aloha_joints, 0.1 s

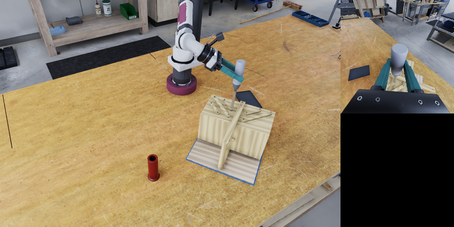R joints 32 13 110 45 81 41, 432 -26 333, 57 66 -49, 76 -66 0, 33. Camera 1007 -669 880, -64 38 -67, 50 86 1
[0.566, 0.219, 1.919, 0.792, 1.410, 0.714, 0.41]

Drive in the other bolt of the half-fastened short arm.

[0.563, 0.221, 1.922, 0.793, 1.401, 0.714, 0.00]
